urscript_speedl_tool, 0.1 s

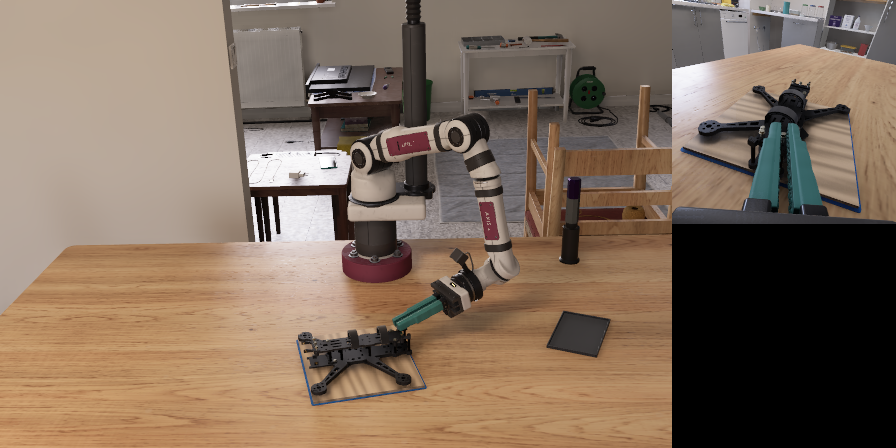R 83 764 1319, -88 25 -40, -42 -2 91, 6. Camera 830, -2 38 92, 100 6 0

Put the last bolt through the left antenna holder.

speedl(in_tool([-0.006, 0.000, 0.001, 0.00, 0.00, 0.00]), a=5)
rq_move(188)
